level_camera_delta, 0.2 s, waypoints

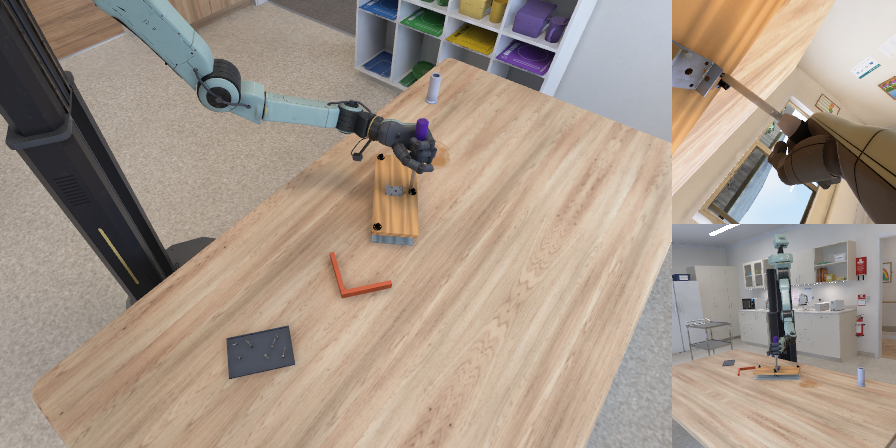R 235 739 783, 40 1 -92, 92 6 40, 0, tips 44 76 123, 27 49 77, 7 48 77, -13 45 71. Base. Camera 945, 0 78 63, 100 0 0

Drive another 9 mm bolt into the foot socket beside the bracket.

R502500500501501500500t500501499i501507492m500507496r501501497 B500500500
